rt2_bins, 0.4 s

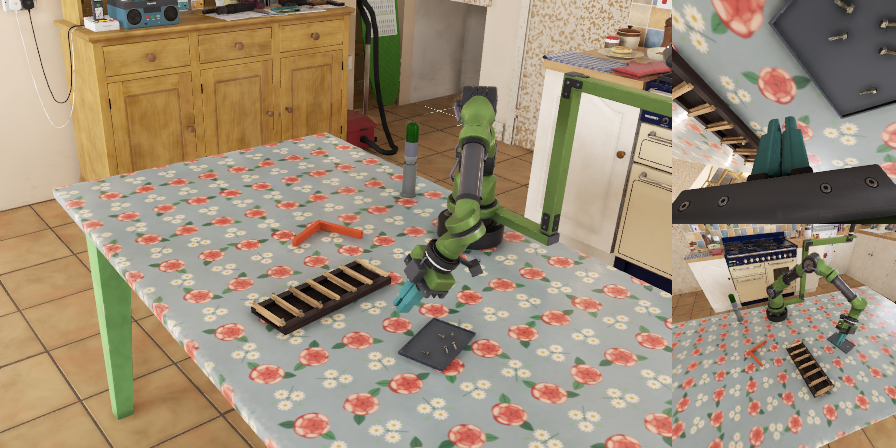R 441 247 72, 26 -41 -87, 20 91 -37, 6. Camera 1245 1129 814, -53 -73 -43, -82 58 2

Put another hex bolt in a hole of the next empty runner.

0 133 104 132 81 157 198 254
